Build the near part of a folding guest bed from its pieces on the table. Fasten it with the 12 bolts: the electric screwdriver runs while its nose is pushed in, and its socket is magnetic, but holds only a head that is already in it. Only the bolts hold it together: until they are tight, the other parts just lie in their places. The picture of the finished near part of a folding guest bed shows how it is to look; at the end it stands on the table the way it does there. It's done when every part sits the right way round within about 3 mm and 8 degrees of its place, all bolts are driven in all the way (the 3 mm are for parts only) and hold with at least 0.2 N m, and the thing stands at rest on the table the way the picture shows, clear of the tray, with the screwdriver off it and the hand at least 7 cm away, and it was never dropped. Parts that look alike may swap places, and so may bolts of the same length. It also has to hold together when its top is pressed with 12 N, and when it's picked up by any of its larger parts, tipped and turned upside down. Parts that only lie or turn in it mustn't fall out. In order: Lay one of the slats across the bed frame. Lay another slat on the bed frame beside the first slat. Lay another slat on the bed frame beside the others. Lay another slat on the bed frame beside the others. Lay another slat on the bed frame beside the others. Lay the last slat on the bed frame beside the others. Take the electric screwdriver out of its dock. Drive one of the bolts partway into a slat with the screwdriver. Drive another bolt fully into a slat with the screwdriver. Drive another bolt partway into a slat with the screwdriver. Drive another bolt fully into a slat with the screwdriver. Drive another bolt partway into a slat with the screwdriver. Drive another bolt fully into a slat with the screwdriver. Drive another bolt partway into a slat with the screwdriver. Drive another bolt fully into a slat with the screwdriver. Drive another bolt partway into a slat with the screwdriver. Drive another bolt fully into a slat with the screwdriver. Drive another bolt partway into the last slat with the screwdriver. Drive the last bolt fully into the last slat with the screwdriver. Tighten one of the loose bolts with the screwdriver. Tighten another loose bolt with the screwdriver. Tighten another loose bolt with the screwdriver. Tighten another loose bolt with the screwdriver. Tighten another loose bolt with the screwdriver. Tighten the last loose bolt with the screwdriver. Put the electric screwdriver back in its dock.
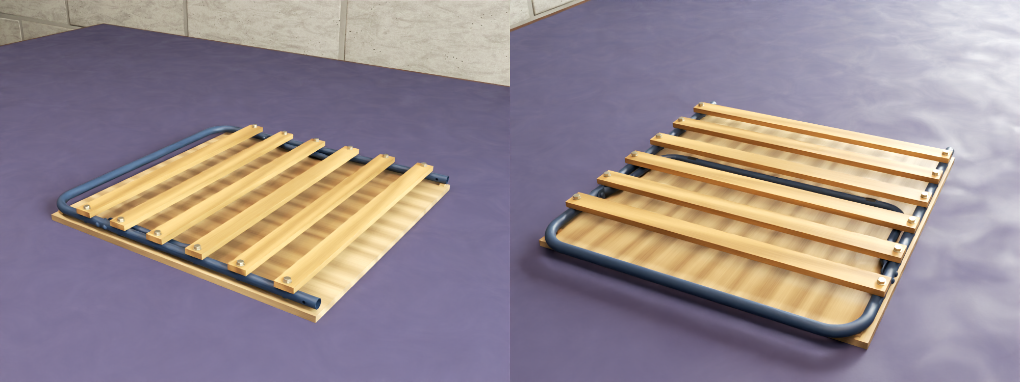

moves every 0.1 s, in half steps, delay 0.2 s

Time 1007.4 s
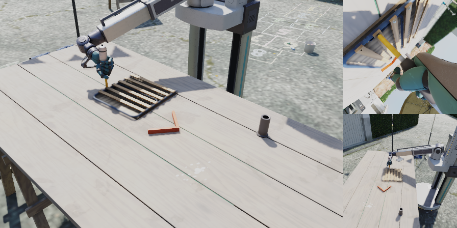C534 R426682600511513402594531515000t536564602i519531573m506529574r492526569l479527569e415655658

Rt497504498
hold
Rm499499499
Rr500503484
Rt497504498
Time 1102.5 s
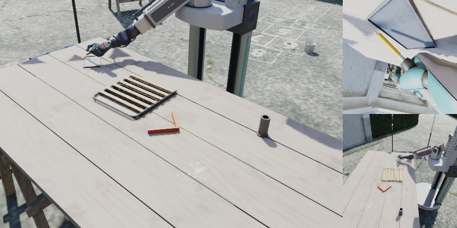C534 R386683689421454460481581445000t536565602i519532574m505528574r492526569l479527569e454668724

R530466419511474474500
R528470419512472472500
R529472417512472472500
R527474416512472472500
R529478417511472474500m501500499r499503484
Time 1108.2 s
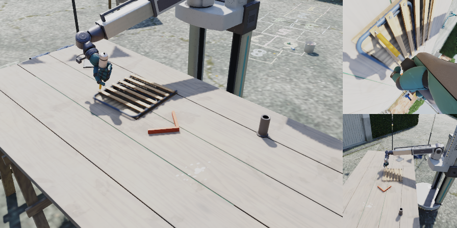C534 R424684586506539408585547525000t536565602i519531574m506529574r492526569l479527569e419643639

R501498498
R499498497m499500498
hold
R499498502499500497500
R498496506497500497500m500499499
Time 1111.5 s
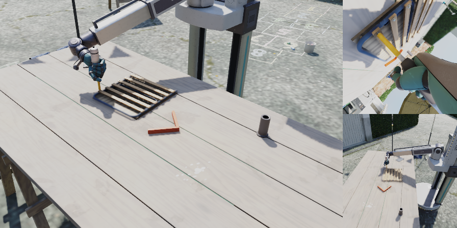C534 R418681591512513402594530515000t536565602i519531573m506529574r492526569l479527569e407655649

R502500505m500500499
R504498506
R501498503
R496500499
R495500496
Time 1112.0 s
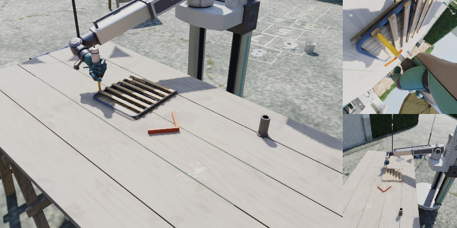C534 R419681592512512401594530515000t536565602i519531574m506529574r492526569l479527569e408655650

R495500496
R498500499
R499500502
R501500503
R501500504
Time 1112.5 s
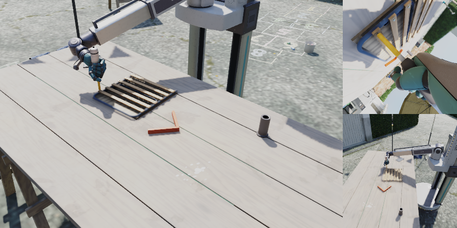C534 R418681591512513402594530515000t536565602i519531574m506529574r492526569l479527569e407655649

R501500503l503501479
R498500499
hold
hold
hold
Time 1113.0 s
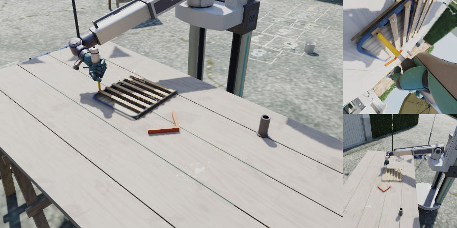C534 R418681592512512401594530515000t536565602i519531574m506529574r492526569l479527569e408655650

Rm499501499
hold
hold
Rm500500499
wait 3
Rm501500499
hold
hold
R500502500
R500504500
hold
R498504499
hold
Rm500499499
R500504500
hold
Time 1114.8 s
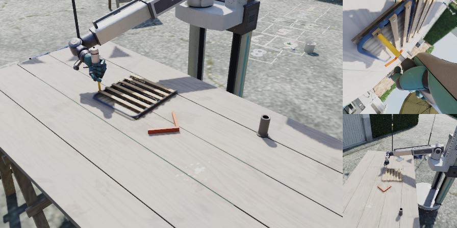C534 R418681591512513402594530515000t536565602i519531574m506529574r492526569l479527569e408656649

R498504499
R498504499l504500480
hold
hold
R498504499m499500499
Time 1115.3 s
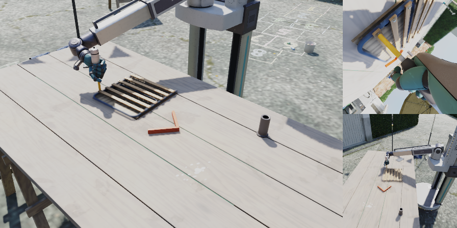C534 R419682591512513402594530516000t536565602i519531574m506528574r492526569l479527569e408656649

R498506499
hold
Rm500501499
hold
hold
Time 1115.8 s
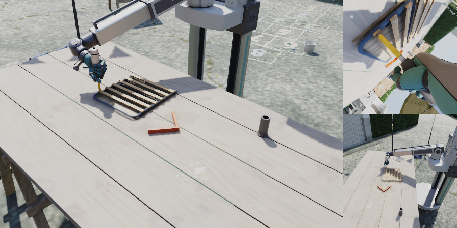C534 R418682591512513402594530516000t536565602i519531574m505528574r492526569l479527569e408656649

Rl503500480
R500504500m501500498
hold
R498506499l503501481
hold
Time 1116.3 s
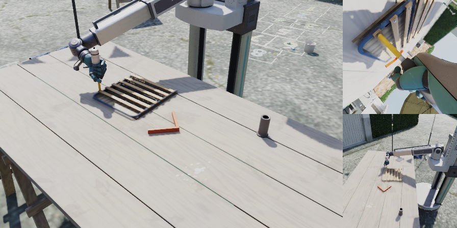C534 R419682591512513402594530516000t536565602i519531574m506529574r492526569l479527569e408656649

hold
hold
Rl504501481
hold
hold
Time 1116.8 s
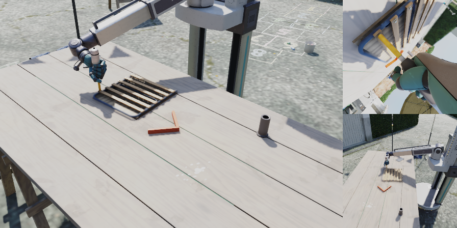C534 R419682591512514402594530516000t536565602i519531574m506529574r492526569l479527569e408656649

hold
Rm500500499
hold
hold
hold
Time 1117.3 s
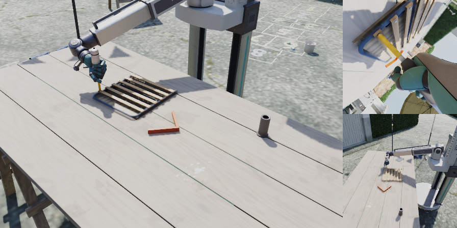C534 R419682591512514402594530516000t536565602i519531574m506529574r492526569l479527569e408656649

hold
R498506499l503501481
Rm499500499
Rt499503498l503501482
hold
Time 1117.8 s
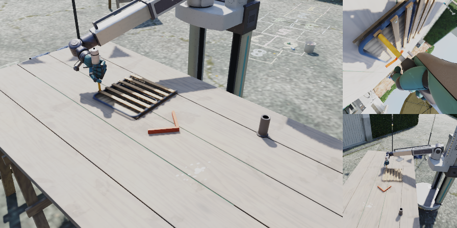C534 R418683591512513402594530516000t536565602i519531574m506529574r492526569l479527569e408656649

hold
hold
R500506500
Rm501499498
hold
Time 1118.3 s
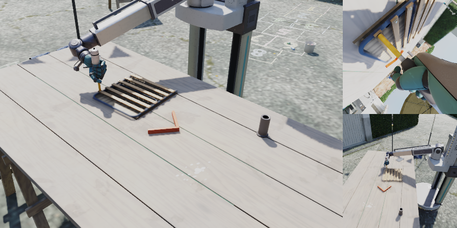C534 R419683591512514402594530516000t537565601i519531574m505529574r492526569l479527569e408657649

R498504499
Rt498504498i501500489
Rm500500499
R498506499r500504486
hold
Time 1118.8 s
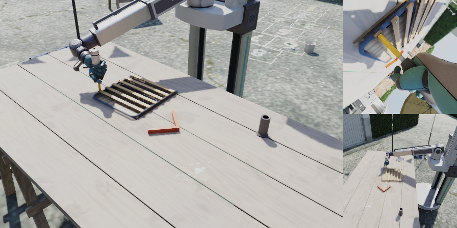C534 R419683591512514402594530516000t537565601i519531573m506528574r492526569l479527569e408657649

hold
hold
Rr500503485
hold
hold
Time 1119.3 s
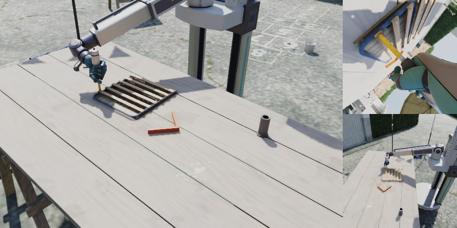C534 R419683591512514402594530516000t537566601i519532573m506529574r492526569l479527569e408657649

R498506499m500501499
Rt497504499i501499489
hold
Rm500500498
hold
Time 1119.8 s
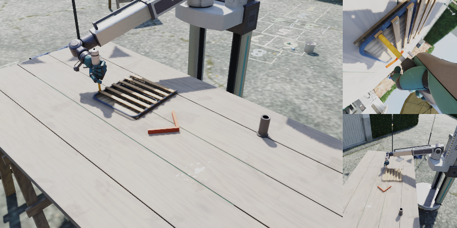C534 R419683591512514402594530516000t536565602i519532573m506529574r492526569l479527569e408657649

hold
hold
Rt498504497r500503484
hold
hold
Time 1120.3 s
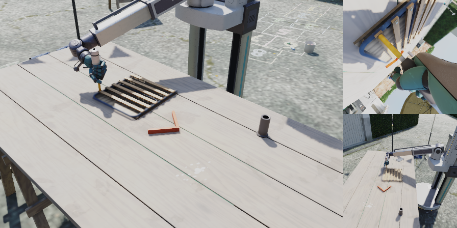C534 R419683591512514402594530516000t536565603i519532573m506529574r492526569l479527569e408657649

hold
hold
Ri501498490
Rm500499498
R497502501
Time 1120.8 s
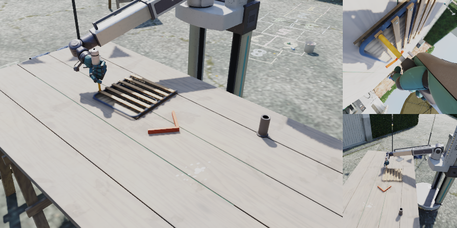C534 R419683591512514402594530516000t536566602i519532573m506529574r492526569l479527569e408657649

R499498504
R503502497504500506500
R510508491512500515500
R513508486521500520500
R517508482524500523500
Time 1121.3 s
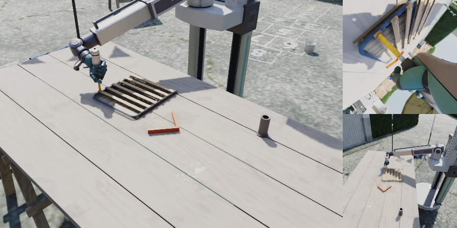C534 R419683591512517402593532517000t536565602i519531574m505528574r492526569l479527569e408656649

R517508482524500523500
R517508482524500523500
R515508482526500524500m500500498
R514506484526500524500l502500482
R510502491518500517500r500503483
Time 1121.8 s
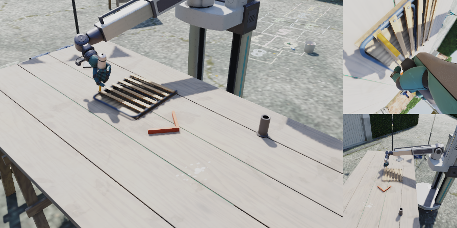C534 R423687586507538408585546525000t536565602i519531574m505528574r492526569l479527569e417647641

R503498497510500508500i501499489
Rm500501499
Rl503501482
hold
hold
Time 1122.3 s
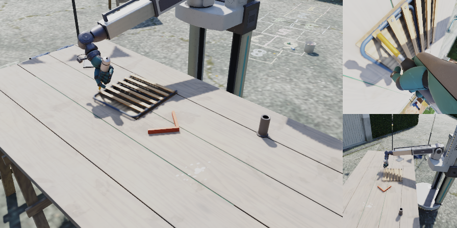C534 R425688584502547412581551530000t536565602i519531574m505529574r492526569l479527569e422642635

Rl503501482
Rr499503483
hold
Rm500500498
hold
hold
hold
hold
Rm500499498
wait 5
Rr500503483
hold
Rm501500498
hold
hold
hold
hold
Rm499501499l504501482
hold
hold
Rt499503498
Rm500500498r500502482
hold
hold
R499488502l503501482
R501472503
R524462504501498498500
R557462507499496497500
R581468509499494497500
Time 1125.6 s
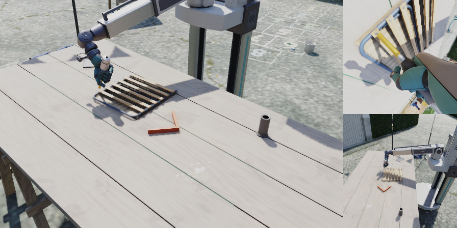C534 R425686585502547412581551530000t537565601i519531574m505529574r492525569l480527569e423640635

R594474509499492497500r499503483
R600480509499490497500
R602482512498490495500t498503499
R604486513498490495500m501499498
R602488512499490496500l503500482
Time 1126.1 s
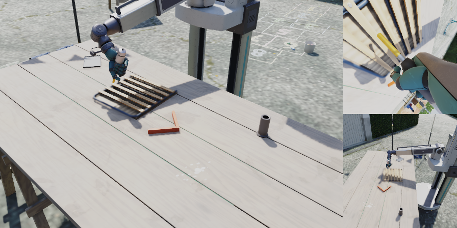C534 R446678586508546411580551533000t537565601i519531574m505529574r492525569l479527569e440634638

R602492512499490496500i500499489r500503483
R602494512499490496500
R602496512499490497500t497504498l502500483
R600498511499492497500
R602502512498492495500m499500499
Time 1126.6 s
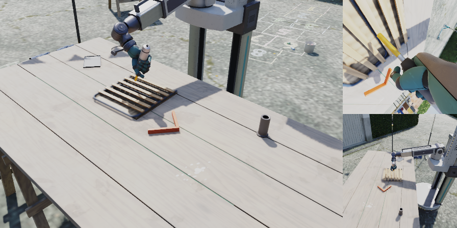C534 R474676589516543411578549538000t537565602i519531573m506528574r492525569l479527569e462632641

R600504509498490495500
R600508509499490496500l503501482
R600512511499490496500i501499489r500503484
R589514512499490496500
R571516510499492497500l503501482
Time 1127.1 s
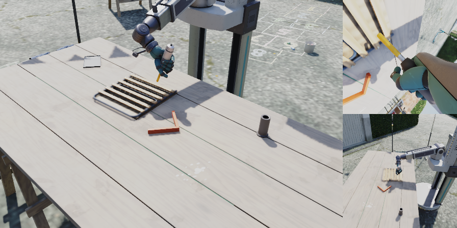C534 R501677592524540412577548543000t536565602i519531573m505529574r492526569l479527569e483634644

R547520506
R522522503m500501498
R506518502503498499500
R499514502r499503484
R497508501t498505497m501500498
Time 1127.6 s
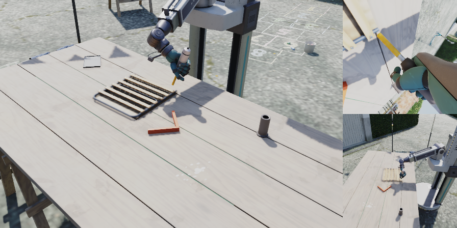C534 R518682593528539412575548545000t536565602i519531573m505529574r492526569l479527569e496638646

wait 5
Rl504501482
Rm500500499
Ri502499489
hold
hold
hold
Rm499500498r500503485
Rl503501482
Ri501499489
hold
hold
Rm500499499
hold
Rt498504498
Rm501500498
hold
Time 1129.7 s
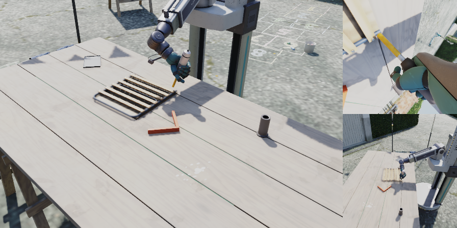C534 R518684594529539413575547546000t536565602i519531573m506528574r492526569l479527569e495640645

Ri500499489
hold
hold
Rl502500483
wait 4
Rm500501498
Rl503501482
hold
Ri501499490
Rm499500499l503501482
Rt498504497
hold
hold
R498498495
R499498485500500500500
R501500479m501500498
R500502481t498503499
R498504487
R498506495
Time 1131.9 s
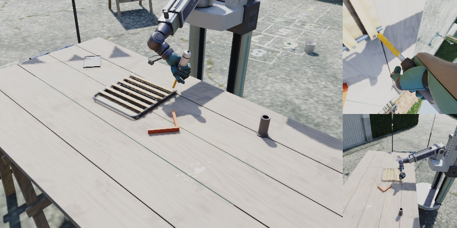C534 R518684591529539413575547546000t536566601i519531574m505529574r492526569l480527569e496641643

hold
hold
hold
R497498501501500498500
Rr499503485
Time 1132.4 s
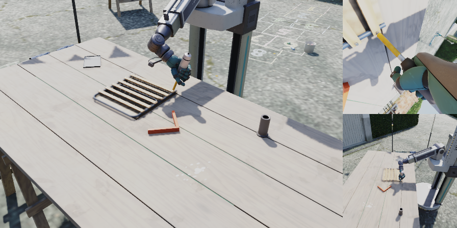C534 R519685589529539413575547546000t536565602i519531574m506529574r492526569l480527569e496642641

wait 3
R497500501m499500498
R497502501
R497502501
R497502501i502500489
hold
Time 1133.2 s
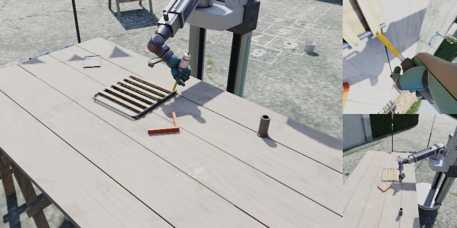C534 R519686589530538412576547546000t536565602i519531574m505529574r491526569l479527569e495643641

R497500501
R497502501m501499498
R497498501
Ri501499490
hold
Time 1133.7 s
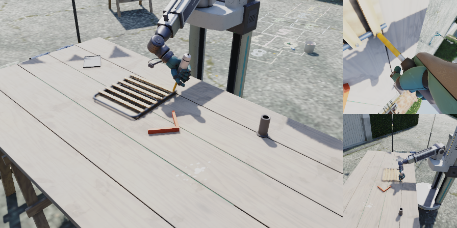C534 R519686589530538412576547546000t536565602i519532573m505529574r491526569l479527569e495643641

hold
Rm500500498
Rr500504486
hold
Ri500499490
Rr500503485
hold
R497500503
R495500502m500501498
R495500502
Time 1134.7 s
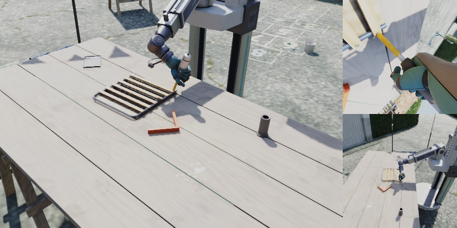C534 R518686589530538412576547546000t536565602i519532573m506528574r492526569l479527569e495643641

R495498502
R495498502i501499490
R495500502
R492498504501500498500
R489494507496500492500
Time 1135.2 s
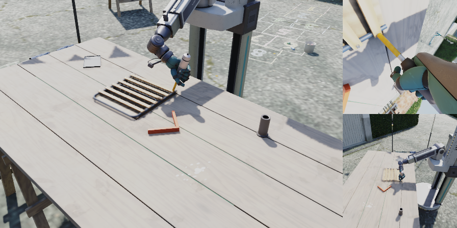C534 R518686590530538412576547546000t536565602i519532573m506529574r492526569l479527569e495643641

R484492509490500486500
R478490514486498478500m499500498
R476492515486498474500
R476494515484500473500r499503484
R476496513484500478500
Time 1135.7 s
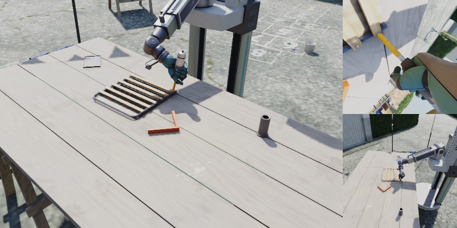C534 R515684591534527410581540542000t536565602i519532574m505529574r492526569l479527569e490646644

R482498511489500482500l504501482
R487500508494498487500m501499498
R492502504496498494500
R495502502
Rr500503484
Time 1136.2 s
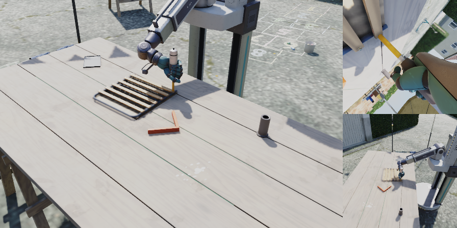C534 R511682594537513408587530539000t536565602i519532574m505529574r491526569l479527569e483653648

hold
hold
hold
hold
R497504501m500500498r500503484
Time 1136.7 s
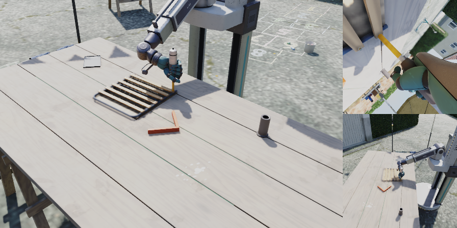C534 R511682594537512408587530539000t536565602i519532574m506528574r491526569l479527569e483654648

Rl503501482
Ri501498490
R498504499
hold
Rm500501499
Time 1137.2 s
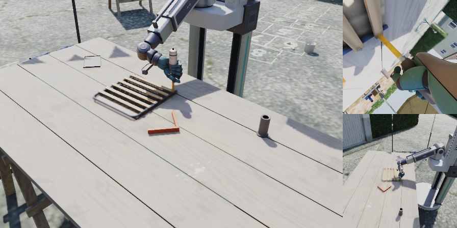C534 R511682594537512408587530539000t536565602i519531574m506528574r492526569l479527569e483654648

Rl503501483
hold
R497504501m500500498
Rt497504498
hold
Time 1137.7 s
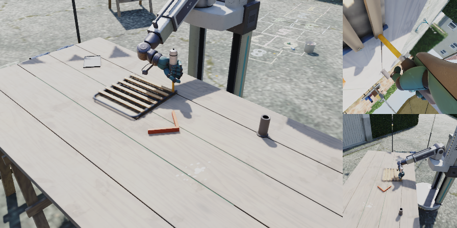C534 R512683594537513408587530539000t536565602i519531574m505529574r492526569l479527569e483654648

hold
hold
R498504499
Rr501503484
hold
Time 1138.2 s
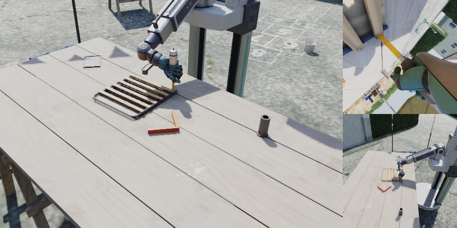C534 R512683594537513408587530539000t536565602i519531574m505529574r492526569l479527569e483654648

Rt498504498i501499489l503501482
R497504501
Rr500503484
hold
hold
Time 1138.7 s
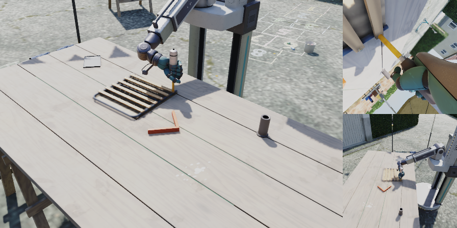C534 R512683594537513408587531539000t536565602i519531574m505529574r492526569l479527569e483654648

hold
Rm501499498
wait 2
Rl504501482
hold
Ri502499489m500500498
Rt499504498
hold
Rm499500498
hold
Rl503500482
Ri501499489
R495500502r500503483
R500500500502500505500
R508504496508500513500t498505497
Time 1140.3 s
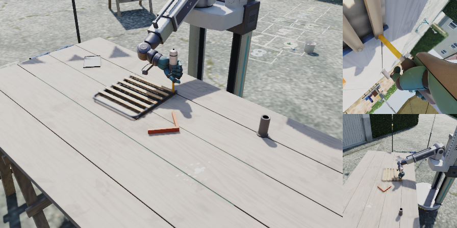C534 R512683594537513408587531539000t537565602i519531574m505529574r492526569l479527569e483654648

R515508493514500522500i501500489m501501497
R518508489516500527500
R519508488517500529500
R519508488517500529500
R518508489519500530500i500499489
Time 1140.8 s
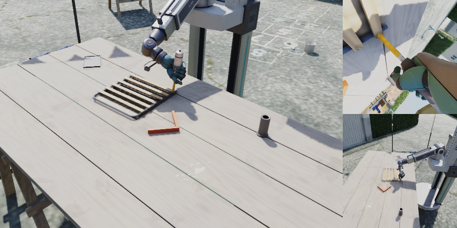C534 R515684591534527410581540543000t537566602i519532574m506529574r492526569l479527569e488648645

R518508489519500530500m500500498
R513506492515500524500
Rr499503484
R500498500505500504500t498504498
hold
